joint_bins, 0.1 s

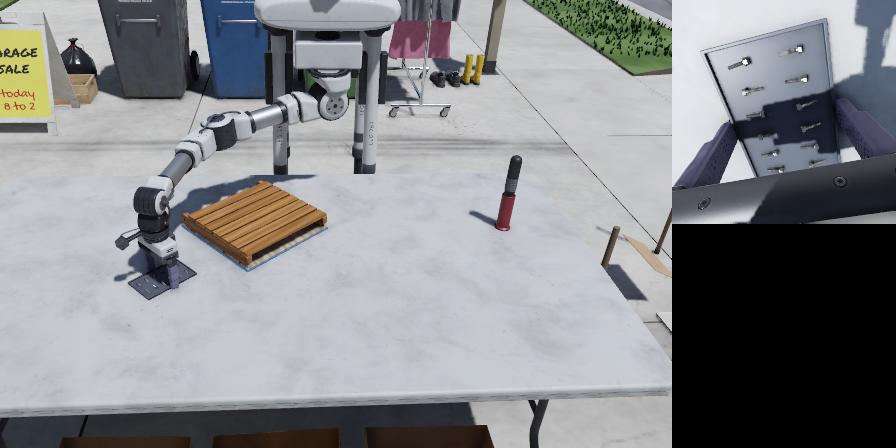R joints 69 84 -91 53 -94 86 30, 737 -454 774, 0 0 -100, -72 -70 0, 96. Torso joints 581. Base. Camera 1972 -102 1727, -84 7 -54, 6 100 2

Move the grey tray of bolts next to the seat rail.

128 128 128 128 128 128 128 254 128 128 128 128
